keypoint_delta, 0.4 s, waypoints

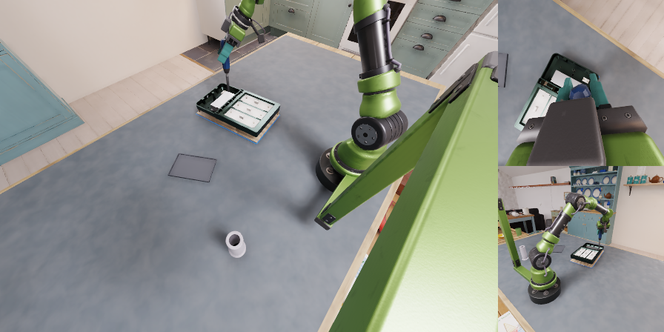R -102 335 719, -57 82 -1, -7 -4 100, 34. Camera 533, 0 84 55, 100 0 0

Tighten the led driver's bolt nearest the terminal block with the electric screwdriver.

R498500501502502531507505464
